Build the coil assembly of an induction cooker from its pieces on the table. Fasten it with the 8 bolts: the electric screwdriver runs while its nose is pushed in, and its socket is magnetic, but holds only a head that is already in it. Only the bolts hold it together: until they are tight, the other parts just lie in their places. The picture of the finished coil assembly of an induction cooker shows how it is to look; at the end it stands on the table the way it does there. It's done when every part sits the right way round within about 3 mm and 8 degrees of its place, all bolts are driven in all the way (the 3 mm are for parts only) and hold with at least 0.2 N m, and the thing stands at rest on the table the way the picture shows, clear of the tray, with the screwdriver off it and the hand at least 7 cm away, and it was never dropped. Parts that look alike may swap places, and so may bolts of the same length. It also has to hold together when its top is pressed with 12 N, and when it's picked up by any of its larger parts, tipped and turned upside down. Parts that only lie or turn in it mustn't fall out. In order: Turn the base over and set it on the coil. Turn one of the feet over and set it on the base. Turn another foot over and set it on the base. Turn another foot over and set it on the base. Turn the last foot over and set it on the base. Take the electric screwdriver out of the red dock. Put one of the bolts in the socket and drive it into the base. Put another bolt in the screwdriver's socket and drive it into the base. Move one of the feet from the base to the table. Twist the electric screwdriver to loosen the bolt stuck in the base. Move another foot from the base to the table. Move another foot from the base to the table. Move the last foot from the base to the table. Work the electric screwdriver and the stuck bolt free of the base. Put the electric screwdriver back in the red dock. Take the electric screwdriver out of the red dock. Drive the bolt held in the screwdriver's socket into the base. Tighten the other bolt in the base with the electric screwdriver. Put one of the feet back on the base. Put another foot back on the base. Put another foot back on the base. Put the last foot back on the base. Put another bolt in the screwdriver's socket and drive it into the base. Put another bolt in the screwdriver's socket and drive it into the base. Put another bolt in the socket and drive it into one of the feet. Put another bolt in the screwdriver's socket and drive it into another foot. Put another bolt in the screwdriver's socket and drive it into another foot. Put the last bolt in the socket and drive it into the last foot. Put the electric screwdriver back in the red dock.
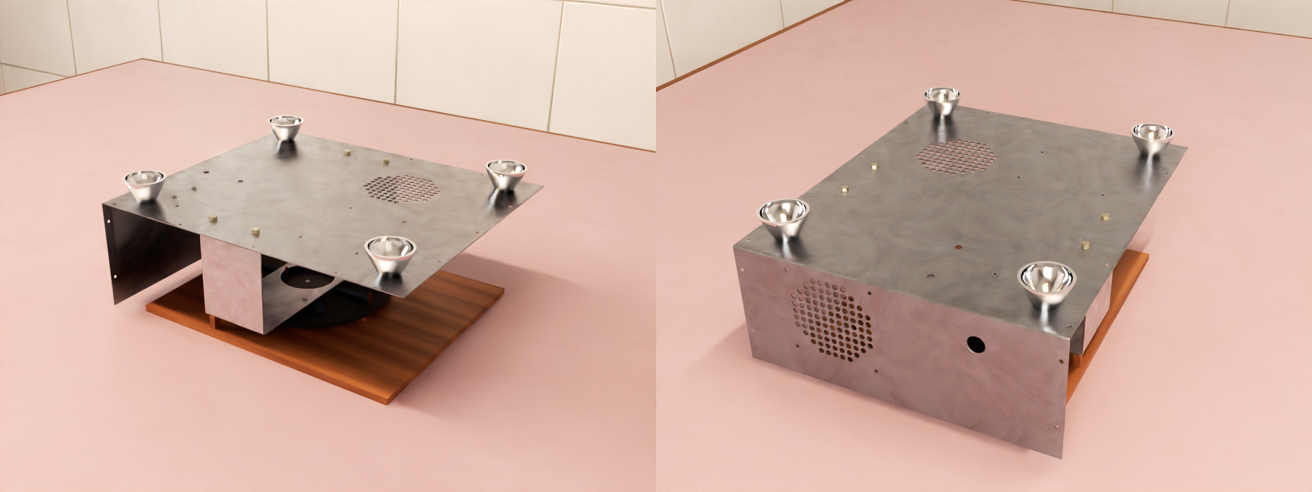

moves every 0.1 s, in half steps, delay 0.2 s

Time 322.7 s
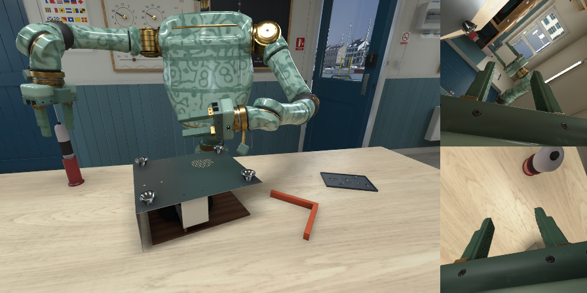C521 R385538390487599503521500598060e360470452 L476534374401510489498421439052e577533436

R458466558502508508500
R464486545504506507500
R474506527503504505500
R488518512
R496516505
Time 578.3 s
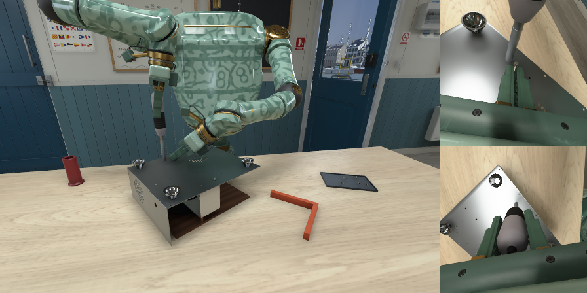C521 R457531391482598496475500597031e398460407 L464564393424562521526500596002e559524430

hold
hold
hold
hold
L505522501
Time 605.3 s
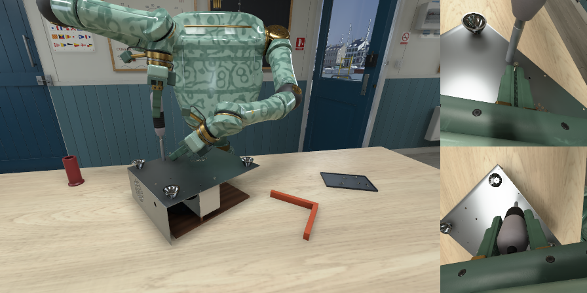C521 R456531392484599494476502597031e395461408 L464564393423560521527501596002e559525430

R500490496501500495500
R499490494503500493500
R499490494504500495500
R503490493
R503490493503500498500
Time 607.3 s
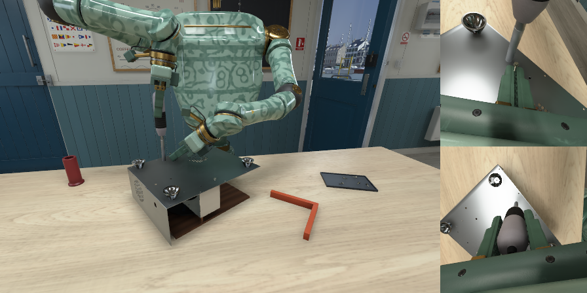C521 R457531392482598494476502597031e398460407 L464564393423560521527500596002e559524430

R497490502496500493500
R497490499498500492500
R499490498498500492500
R498490497499500494500
R500490496500500493500
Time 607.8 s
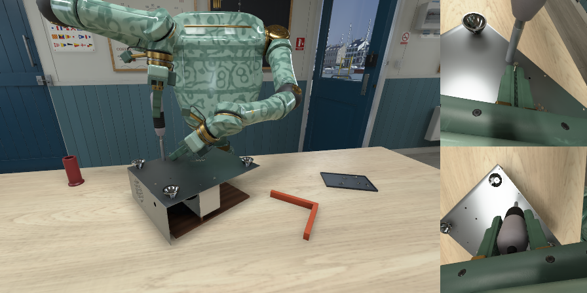C521 R456531392484599495476502597031e395461408 L464564393423560521527501596002e559525430

R499490494503500493500
R500490493504500495500
R501490495
R503490493503500498500
R505490492504500500500
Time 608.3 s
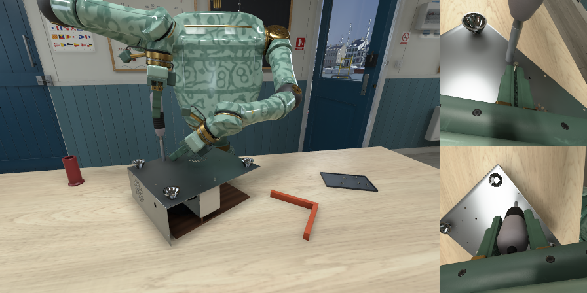C521 R456531391484599496476500597031e396461408 L464564393423561520526501596002e559524430

R506490494503500501500
R509490495502500503500
R510490497502500503500
R508490498500500504500
R509490499498500504500
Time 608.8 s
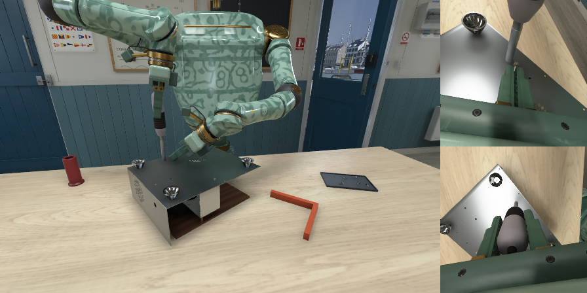C521 R457531391482598496476499597031e398460406 L464564393423561521526501596002e559524430

R508490502498500504500
R508490502497500502500
R508490505495500503500
R506490506494498501500
R504490507493498500500
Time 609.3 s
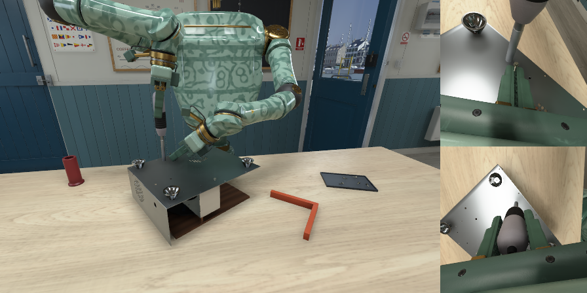C521 R458531392481598495476500597031e399460406 L464564393423561521527500596002e559524430

R502490508492500498500
R500490507492500495500
R499490505
R498490504494500494500
R497490502496500493500
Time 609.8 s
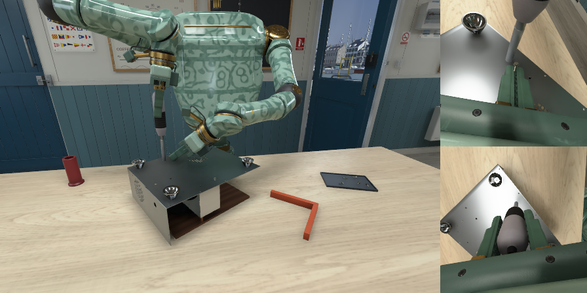C521 R457531392483598493476502597031e397460407 L464564393423560521527500596002e559524430

R497490499498500492500
R501490497497500495500
R503490498499500498500
R506490499
R504490500498500501500
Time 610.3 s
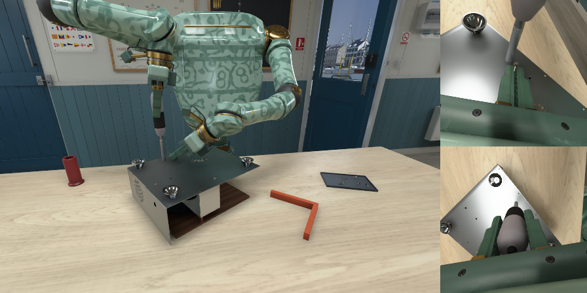C521 R457531392484599495476501597031e396461407 L464564393423560521527501596002e559524430

R504490500
hold
hold
hold
hold
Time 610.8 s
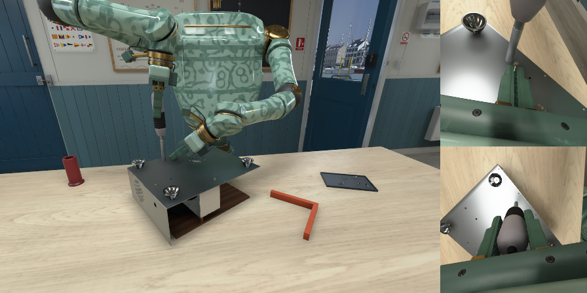C521 R457531392483598495476500597031e397460407 L464564393423561521527501596002e559524430

hold
Re494510501
Le490504511
hold
hold
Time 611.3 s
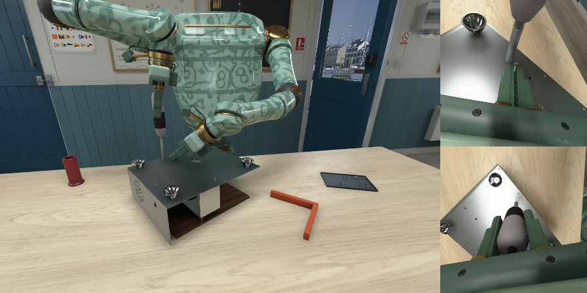C521 R457531392483598495476500597031e397462407 L464564393423561521527500596002e559525431

hold
hold
hold
hold
hold
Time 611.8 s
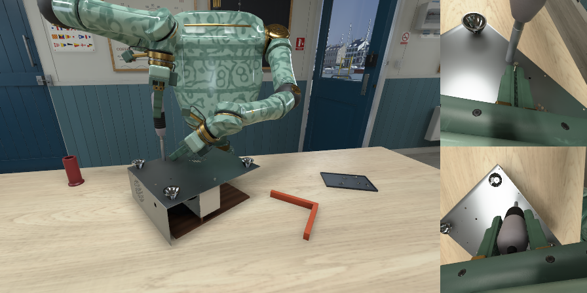C521 R457531392483598495476500597031e397462407 L464564393423561521526501596002e559524431

hold
hold
hold
hold
hold
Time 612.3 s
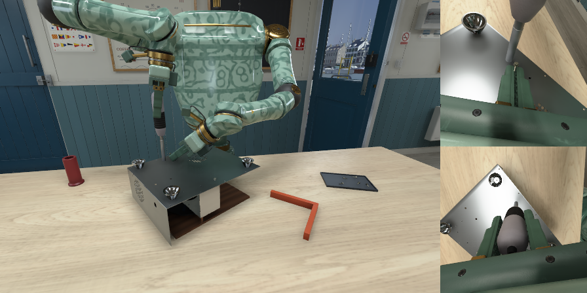C521 R457531392483598495476500597031e397462407 L464564393423561521526501596002e559524431

hold
hold
hold
hold
hold
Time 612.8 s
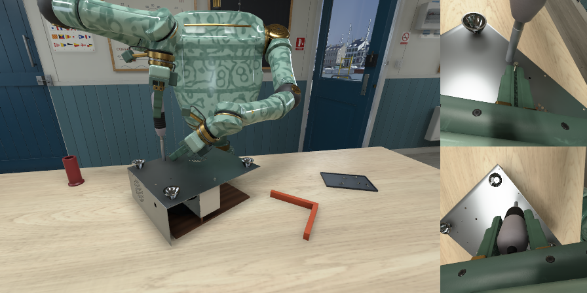C521 R457531392483598495476500597031e397462407 L464564393423561521526501596002e559524431

hold
hold
hold
hold
hold
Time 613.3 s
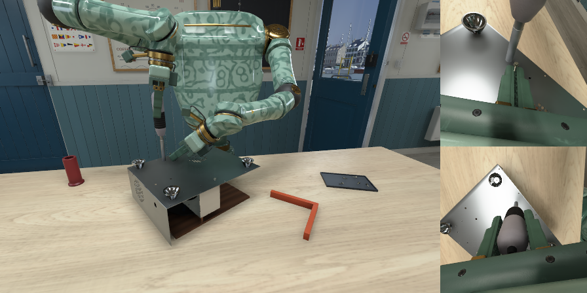C521 R457531392483598495476500597031e397462407 L464564393423561521526501596002e559524431

hold
hold
hold
hold
hold
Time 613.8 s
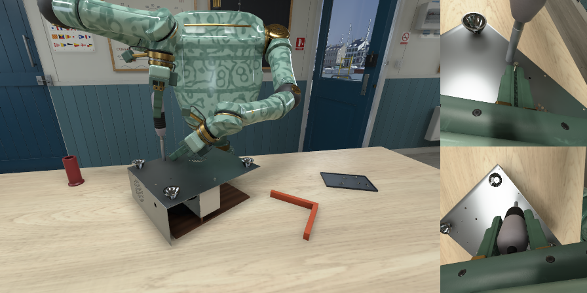C521 R457531392483598495476500597031e397462407 L464564393423561521526501596002e559524431

hold
hold
hold
hold
hold
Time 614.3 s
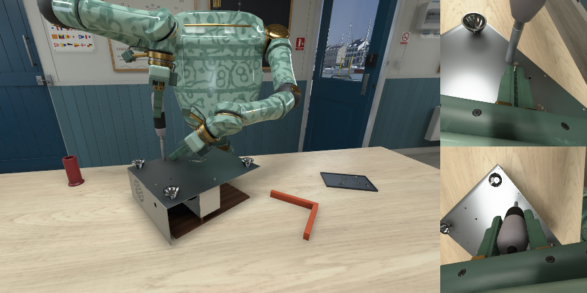C521 R457531392483598495476500597031e397462407 L464564393423561521526501596002e559524431

hold
hold
hold
hold
hold
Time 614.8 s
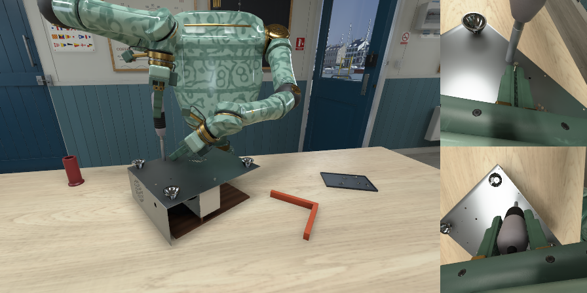C521 R457531392483598495476500597031e397462407 L464564393423561521526501596002e559524431

hold
hold
hold
hold
hold
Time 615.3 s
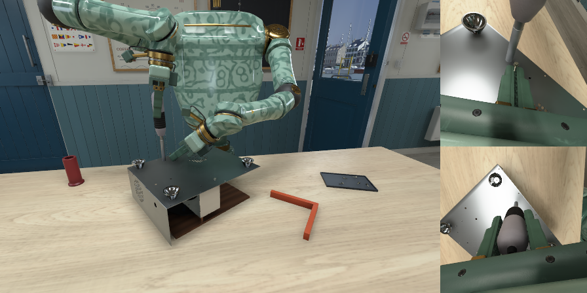C521 R457531392483598495476500597031e397462407 L464564393423561521526501596002e559524431

hold
hold
hold
hold
hold
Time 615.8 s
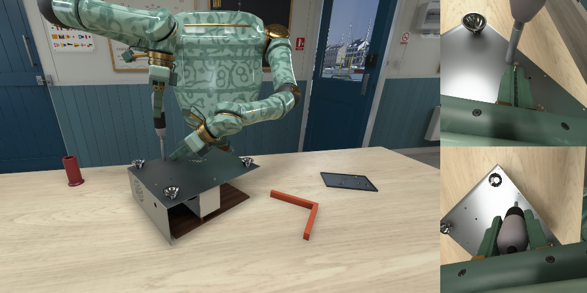C521 R457531392483598495476500597031e397462407 L464564393423561521526501596002e559524431

hold
hold
hold
hold
hold
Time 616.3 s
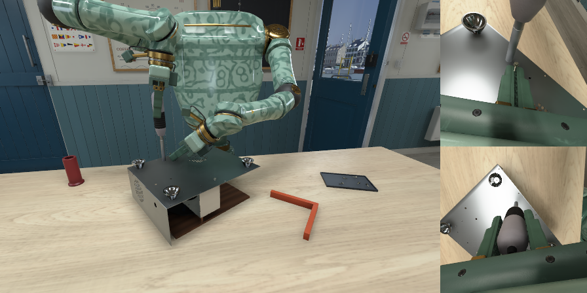C521 R457531392483598495476500597031e397462407 L464564393423561521526501596002e559524431

hold
hold
hold
hold
hold
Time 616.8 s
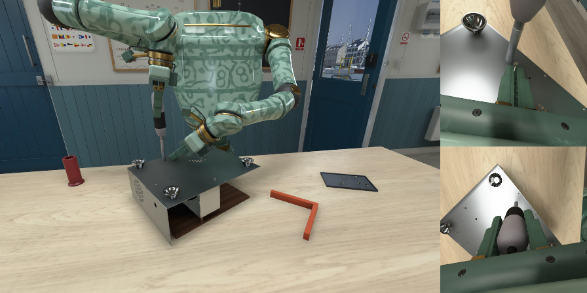C521 R457531392483598495476500597031e397462407 L464564393423561521526501596002e559524431

hold
hold
hold
hold
hold
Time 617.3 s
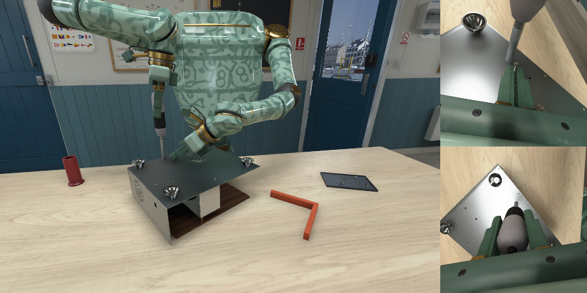C521 R457531392483598495476500597031e397462407 L464564393423561521526501596002e559524431

hold
hold
hold
hold
hold
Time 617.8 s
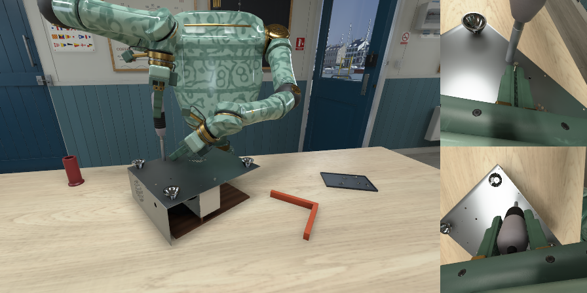C521 R457531392483598495476500597031e397462407 L464564393423561521526501596002e559524431

hold
hold
hold
hold
hold
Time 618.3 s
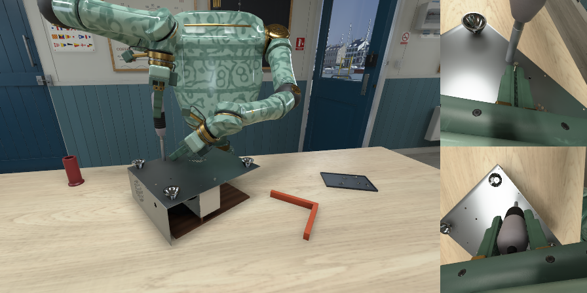C521 R457531392483598495476500597031e397462407 L464564393423561521526501596002e559524431

hold
hold
hold
hold
hold
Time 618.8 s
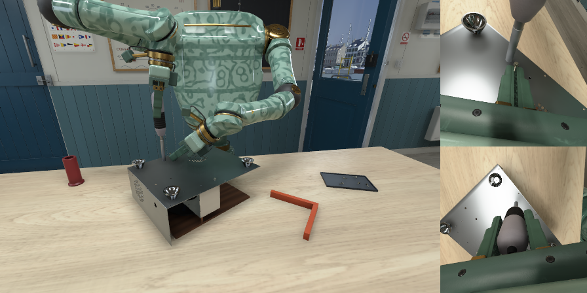C521 R457531392483598495476500597031e397462407 L464564393423561521526501596002e559524431

hold
hold
hold
hold
hold
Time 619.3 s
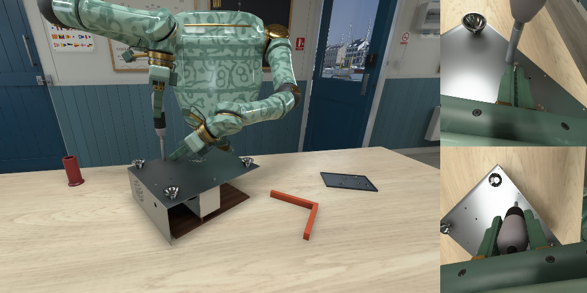C521 R457531392483598495476500597031e397462407 L464564393423561521526501596002e559524431

hold
R502490499
hold
hold
hold
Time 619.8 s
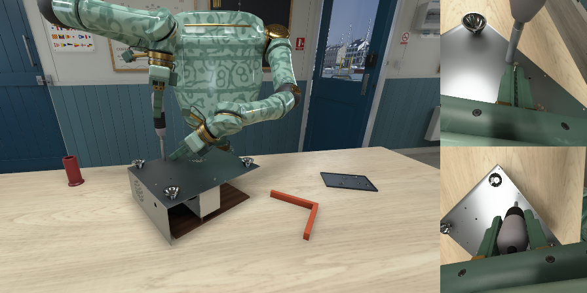C521 R457531392483598495476500597031e397462407 L464564393423561521526501596002e559524431

hold
hold
hold
hold
hold
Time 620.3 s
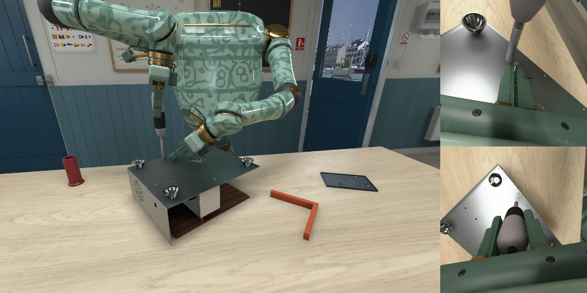C521 R457531392483598495476500597031e397462407 L464564393423561521526501596002e559524431

hold
hold
hold
hold
R502490499499494498500
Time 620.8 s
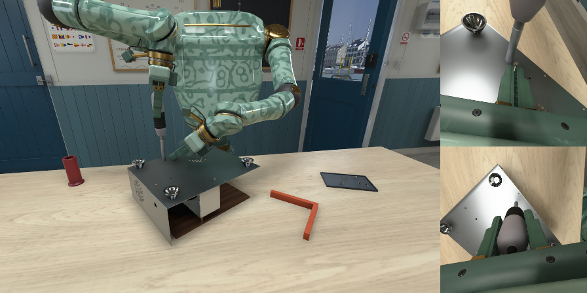C521 R457531392483598495476500597031e397462407 L464564393423561521526501596002e559524431

R502490499499480498500
R502490499497468499500
R502490499497462499500
R502490499499462498500
R502490499499464498500
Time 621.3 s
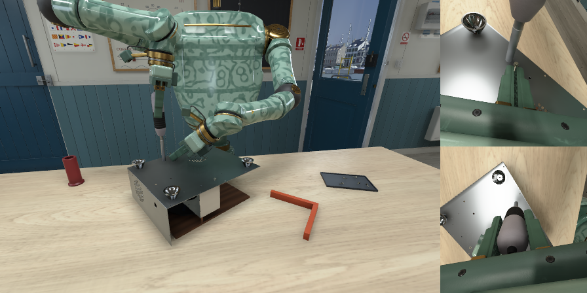C521 R457531391484598492456500590031e396461407 L464564393423560521526501596002e559524431

R502490499499464498500
R502490499499464498500
R503490501499470498500
R503490501499484498500
hold
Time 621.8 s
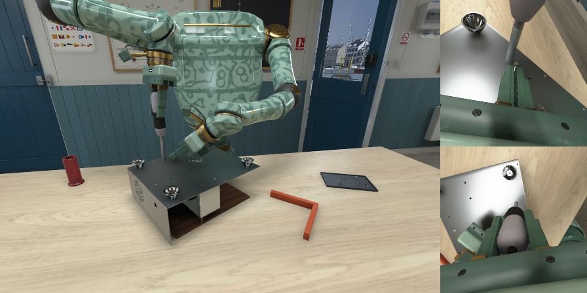C521 R457531391488598488430500571031e395460409 L464564393423560521526501596002e559524431

hold
hold
hold
hold
hold
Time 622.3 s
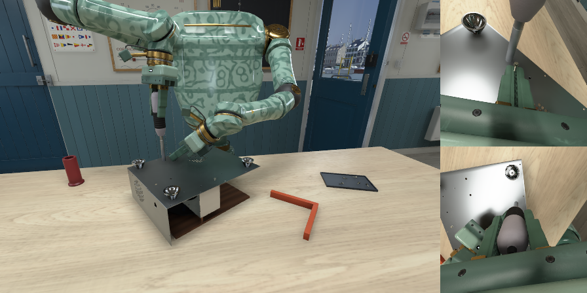C521 R457531391488598487428500570031e395459409 L464564393423560521526501596002e559524431

hold
hold
hold
hold
hold
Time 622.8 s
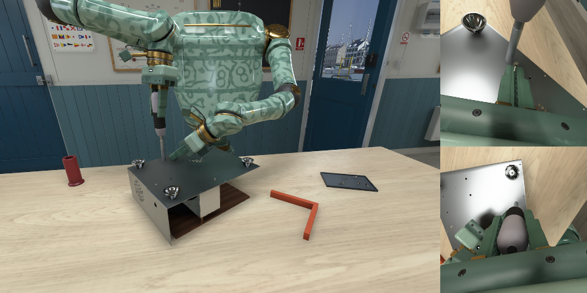C521 R457531391488598487428500570031e395459409 L464564393423560521526501596002e559524431

hold
hold
hold
hold
hold
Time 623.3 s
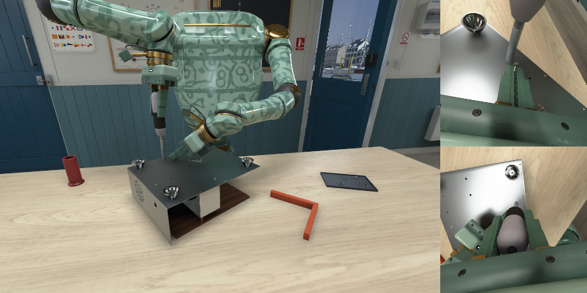C521 R457531391488598487428500570031e395459409 L464564393423561521526501596002e559524431

hold
hold
hold
hold
hold
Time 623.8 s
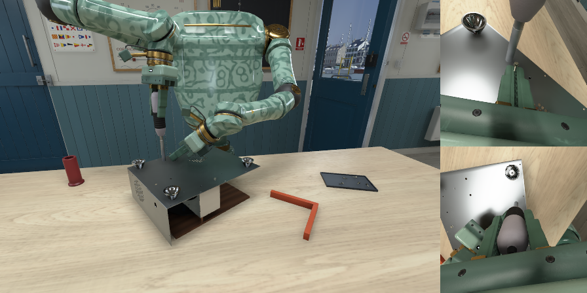C521 R457531391488598487428500570031e395459409 L464564393423561521526501596002e559524431

hold
hold
hold
hold
hold
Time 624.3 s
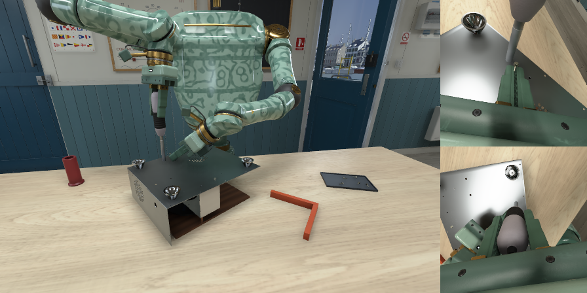C521 R457531391488598487428500570031e395459409 L464564393423561521527501596002e559524431

hold
hold
hold
hold
R503488501
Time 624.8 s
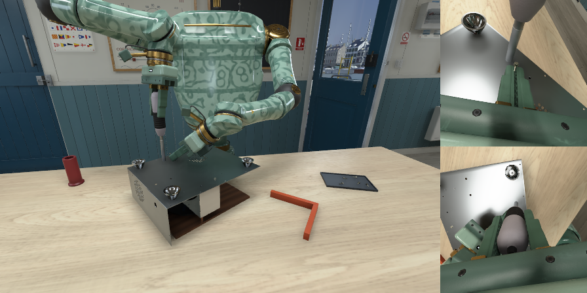C521 R457531391488598487428500570031e395459409 L464564393423560521527501596002e559524431

R503486501
R503484501
R501482502
R503480501
R503478501
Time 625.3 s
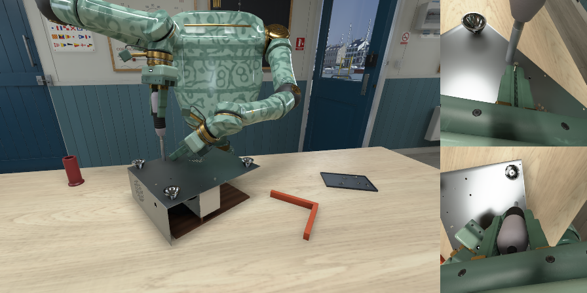C521 R457531391488598487428500570031e395459409 L464564393423560521527500596002e559524431

R503476501498500497500
hold
R503474501
hold
hold
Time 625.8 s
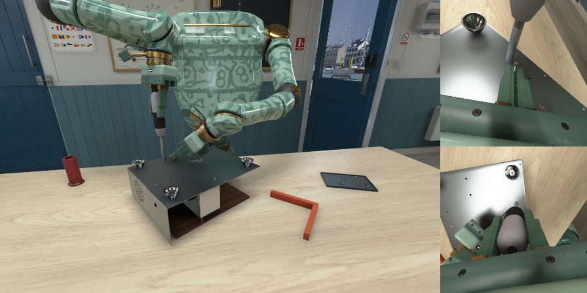C521 R457531391488598487428500569031e394459409 L464564393423560521527500596002e559524431

hold
hold
hold
hold
hold
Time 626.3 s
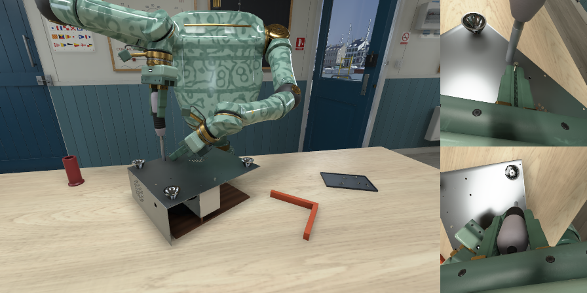C521 R457531391488598487428500569031e394459409 L464564393423560521527500596002e559524431

hold
hold
hold
Re493500504
hold
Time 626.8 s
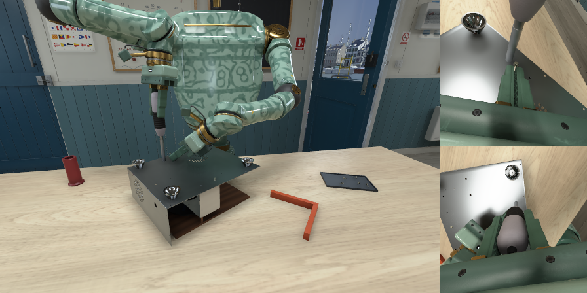C521 R457531391488598487428500570031e394459409 L464564393423560521527500596002e559524431

hold
hold
hold
hold
hold
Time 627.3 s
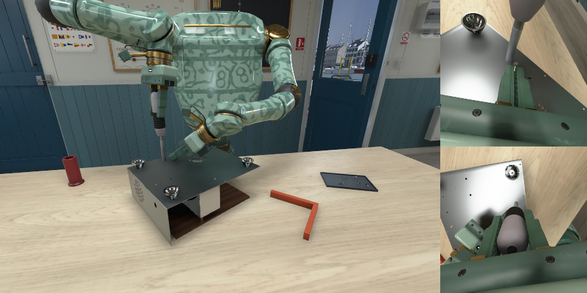C521 R457531391488599488428500570031e394461409 L464564392423560521527500596002e559525431

hold
hold
R503478501
R503482501
R504484502
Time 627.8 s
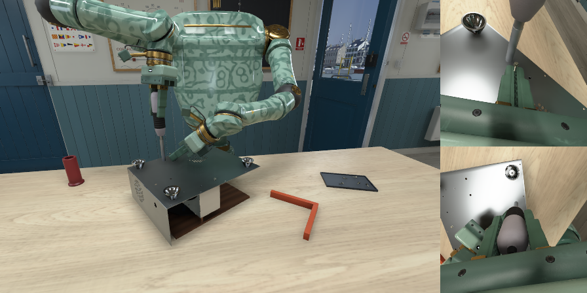C521 R457531391488598488428500570031e394461409 L464564392423560521527501596002e559525431

R503486501
R503490501
hold
hold
hold
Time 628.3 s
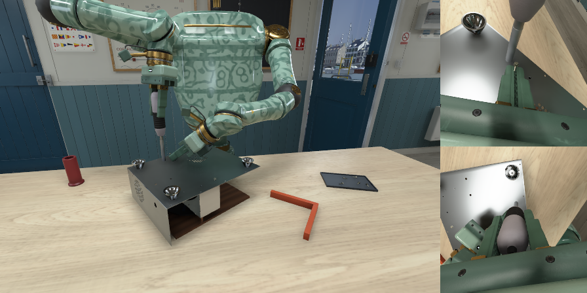C521 R457531391488598487428500570031e394461409 L464564392423561521526501596002e559525431

hold
hold
hold
hold
hold
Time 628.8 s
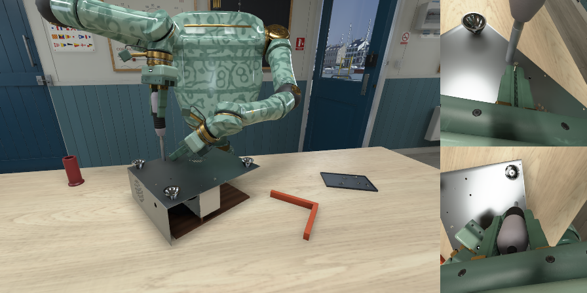C521 R457531391488598487428500570031e394461409 L464564392423560521526501596002e559525431

hold
hold
hold
hold
hold
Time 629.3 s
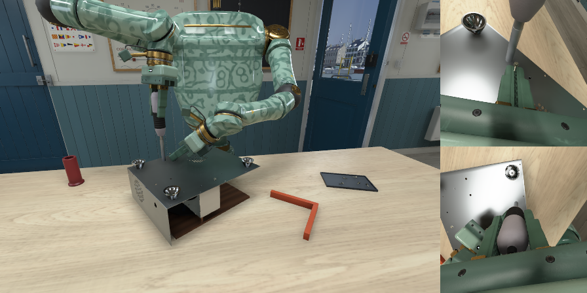C521 R457531391488598487428500570031e394461409 L464564392423560521526501596002e559525431

hold
hold
hold
hold
hold
